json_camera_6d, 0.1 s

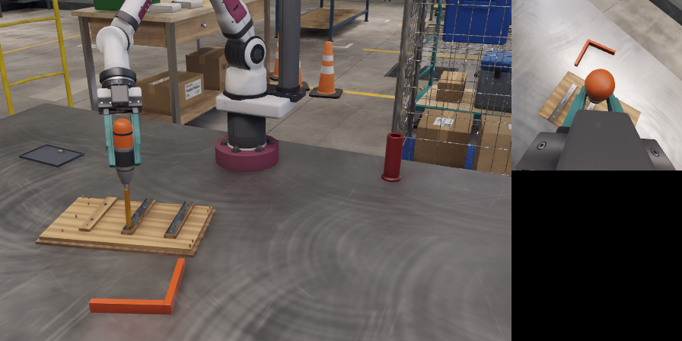R -246 -20 993, 13 97 -21, -96 7 -26, 34. Camera 1318, -1 -91 -41
{"arm": {"position": [-0.246, -0.020, 0.993], "rotation": [0.238, -0.242, -0.941, -0.962, 0.073, -0.262], "gripper": 0.034}}

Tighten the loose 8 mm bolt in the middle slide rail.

{"arm": {"position": [-0.252, -0.022, 0.994], "rotation": [0.217, -0.249, -0.944, -0.963, 0.104, -0.249], "gripper": 0.025}}
